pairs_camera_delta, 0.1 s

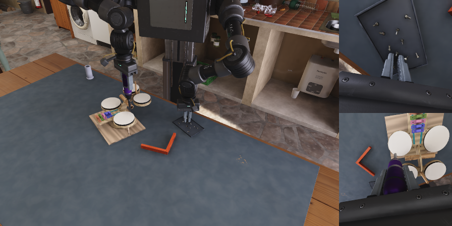R -186 -123 1049, -1 78 62, -66 -47 58, 35. L 94 34 1256, 0 79 62, -100 2 -3, 10. Camera 823, 0 -78 -62

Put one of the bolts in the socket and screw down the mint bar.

R: position x=+0 y=-1 z=-1 grip=-10 | L: position x=+0 y=+2 z=+1 rotation rx=-0.1 ry=-0.1 rz=+0.0
